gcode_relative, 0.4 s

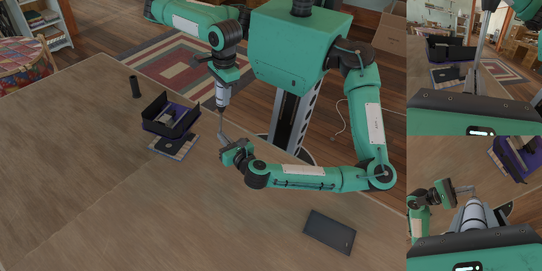R 515 0 329, 1 0 -100, -35 -94 0, 36. L 521 8 168, -34 -94 -5, -94 34 0, 2. Base. Camera 1095 444 883, -52 -48 -70, -66 75 -2

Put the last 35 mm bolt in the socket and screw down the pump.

T1 G91 G1 X0.0 Y0.0 Z0.0 A0.0 B0.0 C0.0 S26.4
T2 G91 G1 X0.0 Y-0.4 Z-0.3 A0.3 B0.1 C-0.1 S11.8
